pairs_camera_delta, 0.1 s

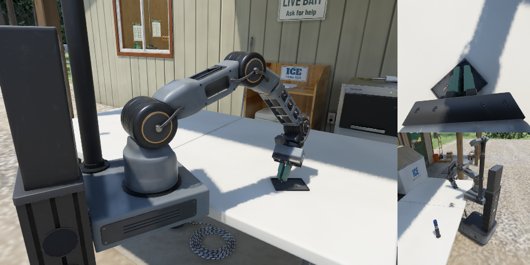R 286 149 920, -35 90 -25, -84 -18 52, 6. Base. Camera 475, 0 -95 -32

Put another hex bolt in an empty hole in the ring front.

position x=-18 y=-21 z=+2 rotation rx=+2.5 ry=-10.7 rz=-5.0 grip=-6 | base forward=+0 left=+0 turn_left=+0.0
